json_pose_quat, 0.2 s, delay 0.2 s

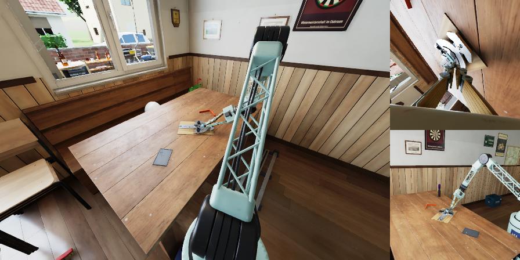R 437 -683 834, 76 30 -58, -65 47 -60, 5. Base. Head -56 37. Camera 28 138 1456, 45 -67 -60, -83 -56 0
{"arm": {"position": [0.437, -0.683, 0.834], "rotation": [0.449, -0.503, 0.731, -0.102], "gripper": 0.005}, "base": [0.000, 0.000, 0.000], "head": [-0.981, 0.641]}

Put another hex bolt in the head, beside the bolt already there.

{"arm": {"position": [0.433, -0.697, 0.837], "rotation": [0.328, -0.715, 0.605, -0.125], "gripper": 0.000}}
